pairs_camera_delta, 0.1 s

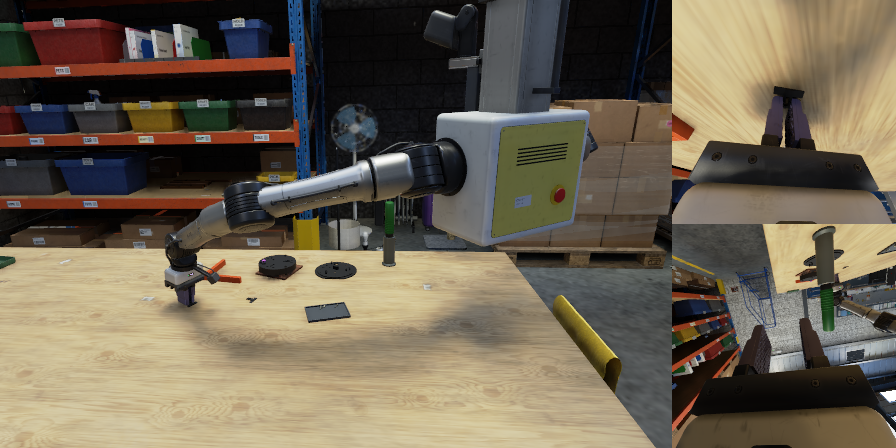R 365 -57 1507, -89 44 11, 3 31 -95, 38. L -431 213 1218, -8 93 37, -54 27 -80, 8. Base. Camera 583, -3 -95 -31

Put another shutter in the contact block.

R: position x=+0 y=+0 z=+0 | L: position x=+6 y=-13 z=+1 rotation rx=-0.4 ry=+2.4 rz=+0.6 grip=-2 | base forward=+0 left=+0 turn_left=+0.0
